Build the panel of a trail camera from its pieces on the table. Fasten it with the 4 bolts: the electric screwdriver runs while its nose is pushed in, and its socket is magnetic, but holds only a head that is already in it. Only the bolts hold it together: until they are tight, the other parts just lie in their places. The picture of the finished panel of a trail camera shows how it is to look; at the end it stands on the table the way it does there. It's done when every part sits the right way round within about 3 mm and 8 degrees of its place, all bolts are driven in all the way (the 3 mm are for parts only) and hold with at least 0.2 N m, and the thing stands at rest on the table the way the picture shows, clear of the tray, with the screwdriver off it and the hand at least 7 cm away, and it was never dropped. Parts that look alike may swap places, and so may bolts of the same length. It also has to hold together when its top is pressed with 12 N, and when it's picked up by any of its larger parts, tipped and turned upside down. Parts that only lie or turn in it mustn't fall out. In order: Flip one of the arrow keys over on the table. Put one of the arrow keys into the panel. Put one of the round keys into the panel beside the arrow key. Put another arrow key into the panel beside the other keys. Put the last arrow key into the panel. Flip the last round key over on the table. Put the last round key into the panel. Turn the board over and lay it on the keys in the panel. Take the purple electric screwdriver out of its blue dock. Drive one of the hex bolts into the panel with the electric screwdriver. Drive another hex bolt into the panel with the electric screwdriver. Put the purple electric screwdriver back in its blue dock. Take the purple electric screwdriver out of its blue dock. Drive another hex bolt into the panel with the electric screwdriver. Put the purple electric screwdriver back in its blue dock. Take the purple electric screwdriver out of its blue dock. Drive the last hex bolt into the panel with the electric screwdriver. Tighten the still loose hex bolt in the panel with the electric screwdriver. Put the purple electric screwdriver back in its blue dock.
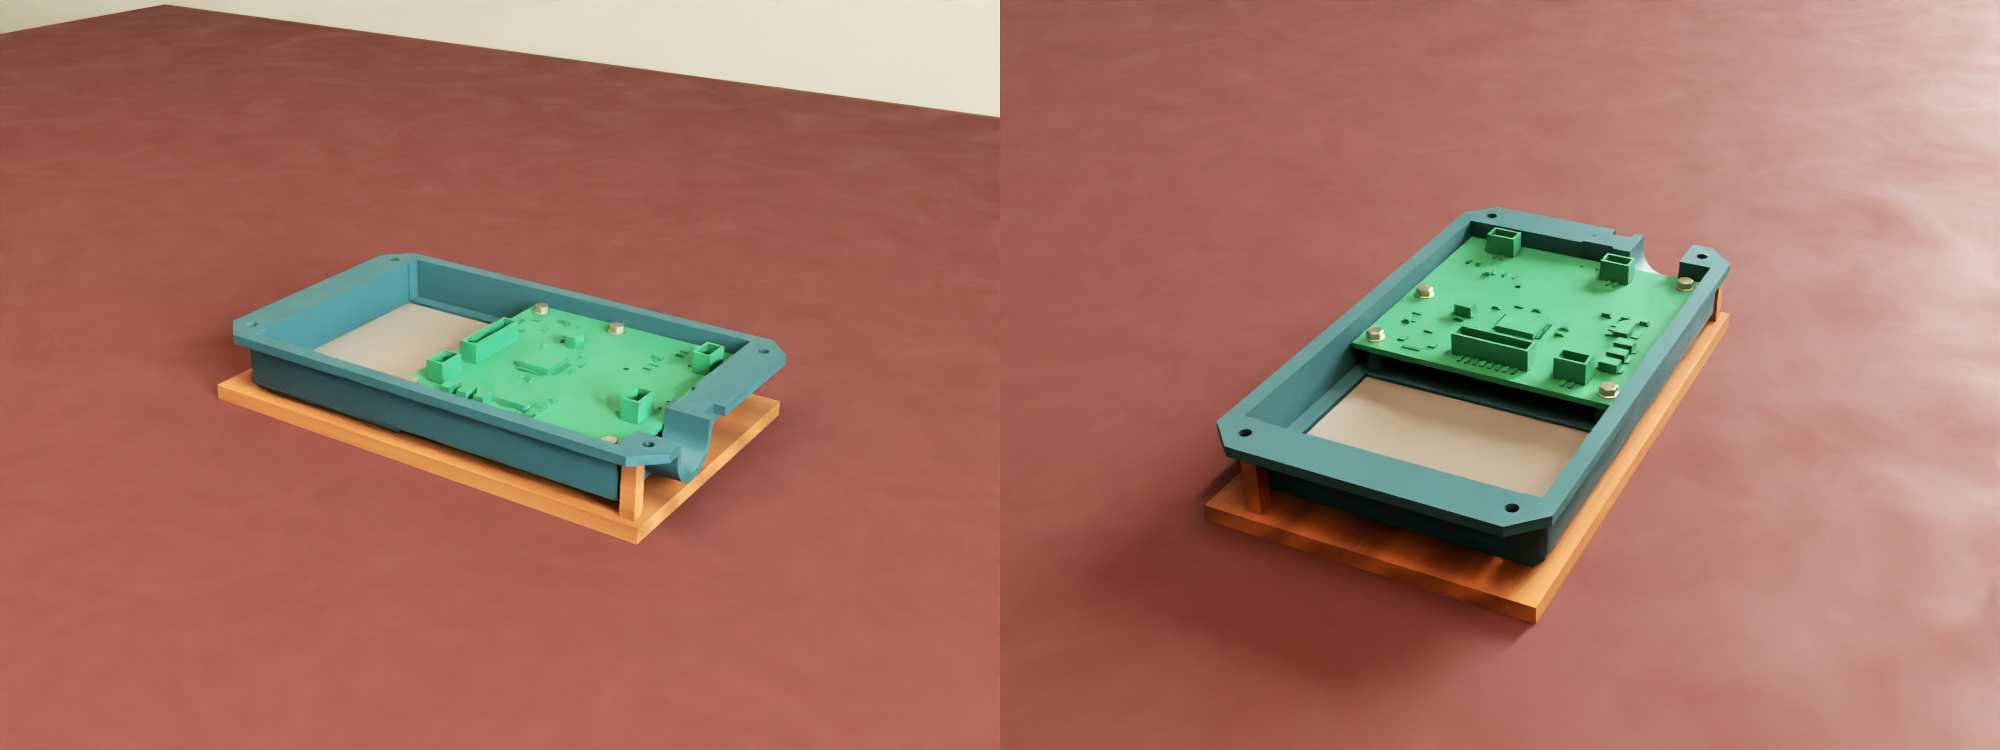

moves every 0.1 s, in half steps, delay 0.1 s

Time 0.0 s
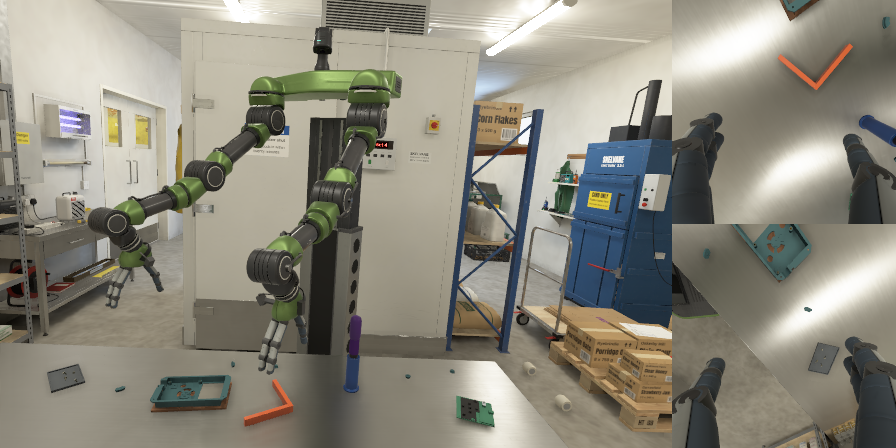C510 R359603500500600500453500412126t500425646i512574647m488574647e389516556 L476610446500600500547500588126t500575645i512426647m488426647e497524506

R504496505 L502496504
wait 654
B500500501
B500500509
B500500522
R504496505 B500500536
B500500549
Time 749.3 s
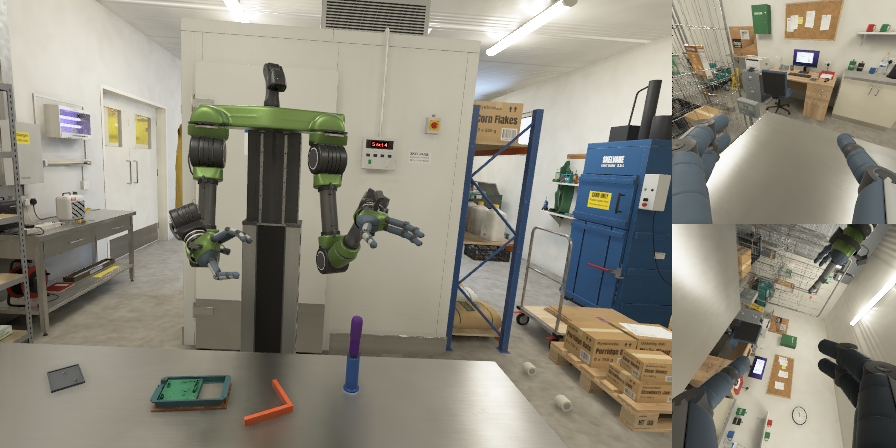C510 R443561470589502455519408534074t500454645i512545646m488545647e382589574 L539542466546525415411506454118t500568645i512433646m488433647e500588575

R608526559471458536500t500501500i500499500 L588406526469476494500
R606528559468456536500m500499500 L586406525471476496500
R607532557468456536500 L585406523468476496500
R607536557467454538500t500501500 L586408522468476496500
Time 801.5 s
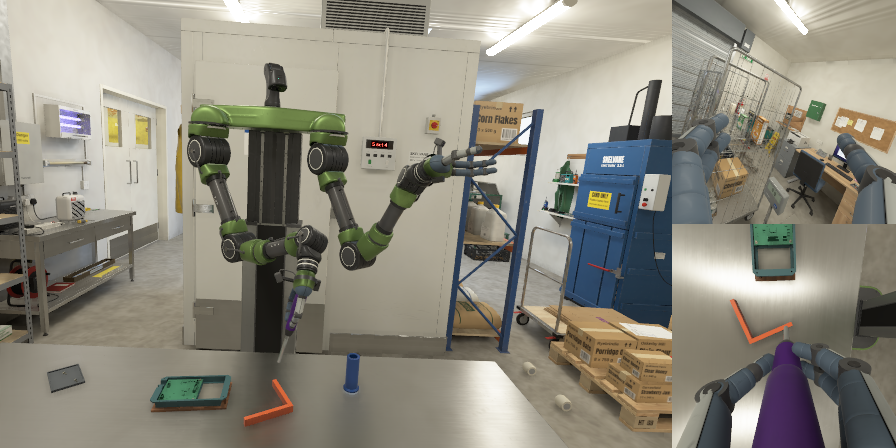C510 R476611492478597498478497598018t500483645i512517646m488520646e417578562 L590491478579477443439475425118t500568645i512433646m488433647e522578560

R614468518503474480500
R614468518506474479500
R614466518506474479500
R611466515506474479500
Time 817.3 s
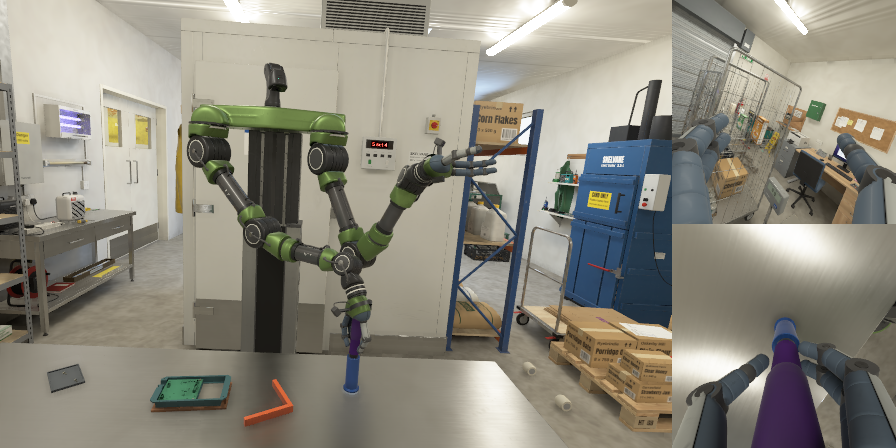C510 R520631498500600500447500585029t500476645i512523646m488522647e437562557 L590491478579477443439475425118t500568645i512433646m488433647e522578560

Rt500505500i500496500m500494499
Rt500505500i500496500m500499499
Rt500501500i500499500m500497499
Rt500513495i500491497m500488496
Rt500524488i500482493m500478492
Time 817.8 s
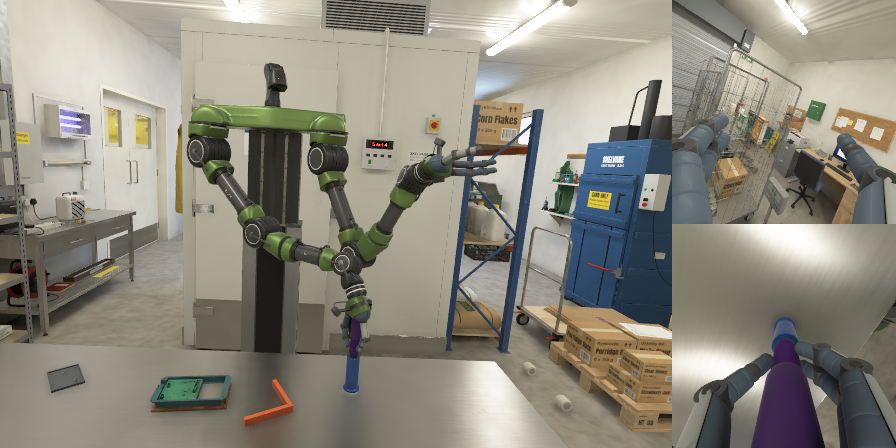C510 R520631498500600500447500585023t500480646i512520647m488520647e437562557 L590491478579477443439475425118t500568645i512433646m488433647e522578560

Rt500530484i500476490m500474489
hold
Rm500474489
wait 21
R498494503
R498490503
R498482503
R498468503
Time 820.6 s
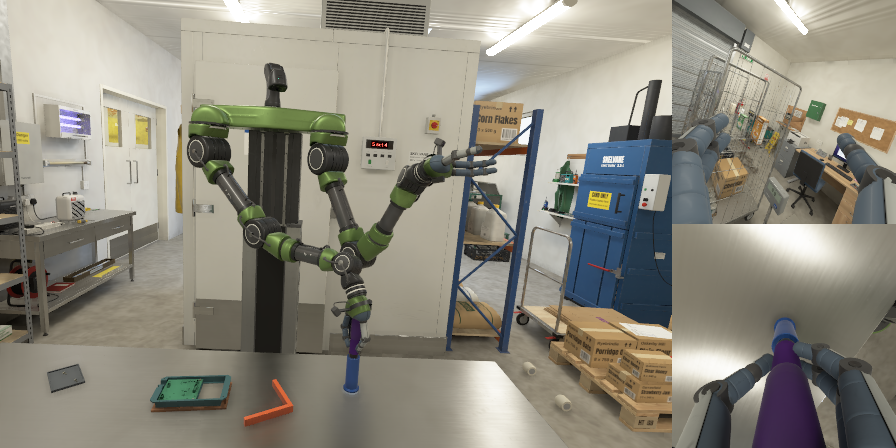C510 R520631498500600500447500585019t500482645i512518646m488518647e437562557 L590491477579477443439475425118t500568645i512433646m488433647e522578560

R498450503
R499434502
R499420502
R499408502
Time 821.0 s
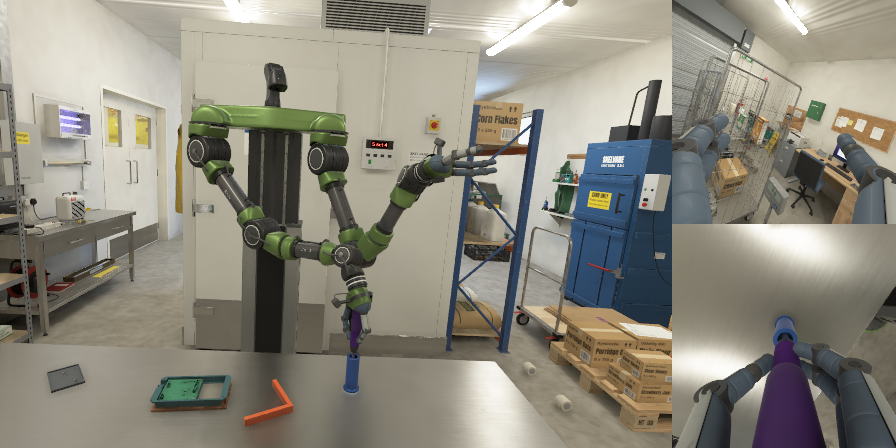C510 R520623498500600500447500585019t500482645i512518646m488518647e436563558 L590491478579477443439475425118t500568645i512433646m488433647e522578560

R498404503
R498406503
R496416502
R496436502
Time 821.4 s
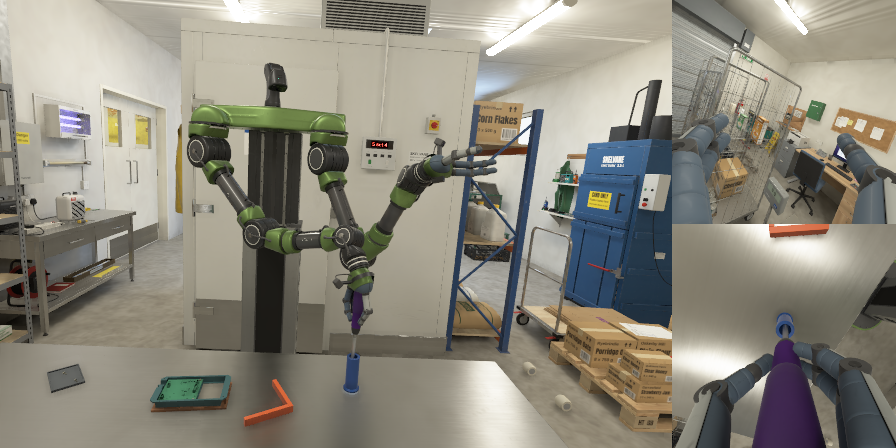C510 R520609498500600500447500585019t500482645i512518646m488518647e437563558 L590491478579477443439475425118t500568645i512433646m488433647e522578560

R496456502
hold
hold
hold
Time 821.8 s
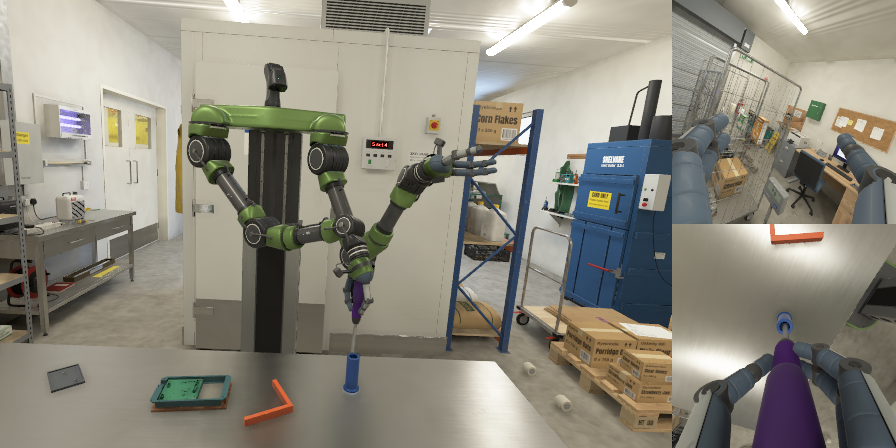C510 R520602498500600500447500585019t500482645i512518646m488518647e438562557 L590491478579477443439475425118t500568645i512433646m488433647e522578560

hold
hold
hold
hold
hold
hold
Ri500477490
hold
hold
hold
hold
hold
hold
hold
hold
Rt500528485
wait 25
R490496503500502500500
R480498503500504500500
R460500500498508499500
R438504496498512499500
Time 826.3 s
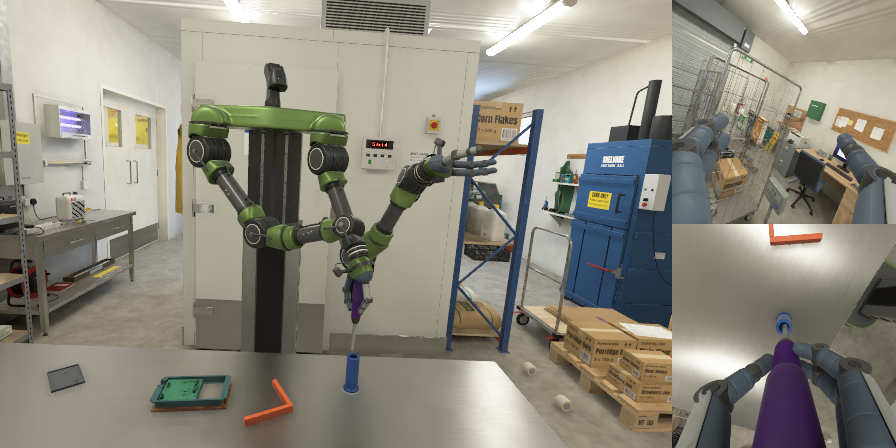C510 R519602498500600500448500585019t500482645i512518646m488518647e437562557 L590491478579477443439475425118t500568645i512433646m488433647e522578560

R412506494500516500500
R391508496500522500500
R378510496500524500500
R372512494500526500500
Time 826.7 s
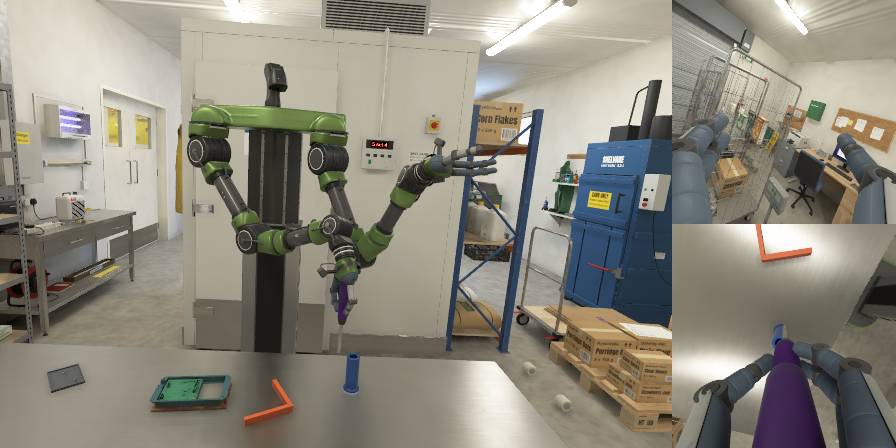C510 R507603497500600500455500589019t500482645i512518646m488518647e429570559 L590491478579477443439475425118t500568645i512433646m488433647e522578560

R369514492500526500500
R364514491500526500500
R365512494500526500500
R365510497500528500500
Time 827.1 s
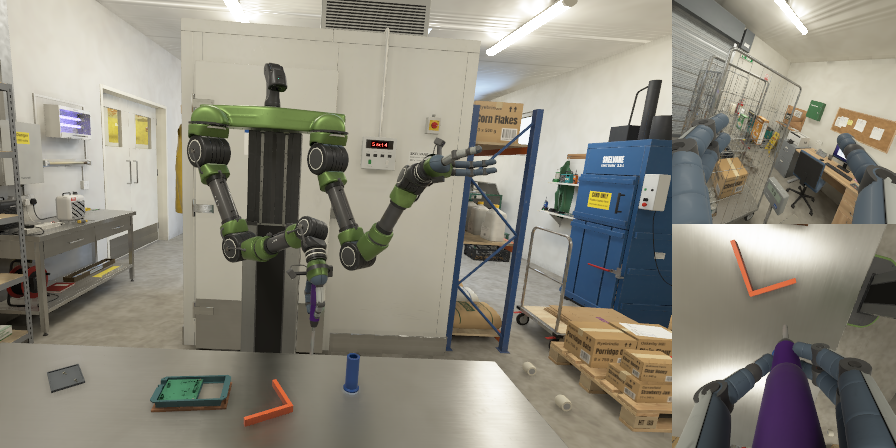C510 R487606495501600500468501595019t500482645i512518646m488518647e416578563 L589491478579477443439475425118t500568645i512433646m488433647e522578560

R367510498500528500500
R367510498500528500500
R365510497500526500500
R365510497500526500500t500528486
